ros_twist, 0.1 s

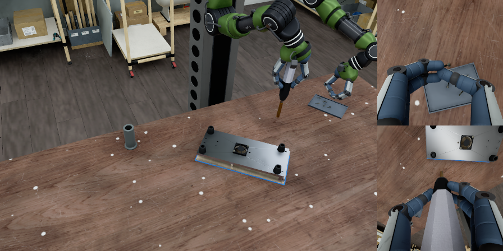R 538 -247 1046, 2 -1 -100, -73 -68 -1, 19, tips 0 -17 145, 12 20 146, -12 18 146. L 541 84 842, 12 -59 -80, -99 2 -17, 0, tips 0 4 128, 12 -3 130, -12 -4 130. Base. Camera 1071 -1044 1683, -59 44 -68, 59 81 2

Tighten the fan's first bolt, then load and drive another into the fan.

right_twist: {linear: {x: 0.014, y: 0.203, z: 0.101}, angular: {x: 0.00, y: 0.00, z: 0.38}}
right_gripper: {position: 0.004}
right_thumb: {thumb_x: 0.000, thumb_y: 0.000, thumb_z: 0.000}
right_index: {index_x: 0.000, index_y: 0.000, index_z: 0.000}
right_middle: {middle_x: 0.000, middle_y: 0.000, middle_z: 0.000}
left_twist: {linear: {x: 0.006, y: -0.096, z: 0.055}, angular: {x: -0.70, y: 0.54, z: 0.73}}
left_gripper: {position: 0.000}
left_thumb: {thumb_x: 0.000, thumb_y: 0.000, thumb_z: 0.000}
left_index: {index_x: 0.000, index_y: 0.000, index_z: 0.000}
left_middle: {middle_x: 0.000, middle_y: 0.000, middle_z: 0.000}
cmd_vel: {linear: {x: 0.000, y: 0.000}, angular: {z: 0.00}}
